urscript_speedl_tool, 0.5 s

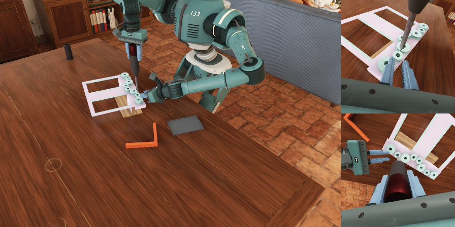R -144 512 1002, 1 100 0, -92 1 38, 38. L -106 685 968, -68 49 55, 63 0 78, 17. Base. Camera 1554, 1 64 77, 100 -2 0

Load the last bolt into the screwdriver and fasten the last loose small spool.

speedl(in_tool([0.002, 0.001, 0.019, 0.00, 0.00, 0.07]), a=5) # right
rq_move(191) # right
speedl(in_tool([0.000, 0.000, 0.000, 0.00, 0.00, 0.00]), a=5) # left
rq_move(217) # left
set_base([0.000, 0.000, 0.000])
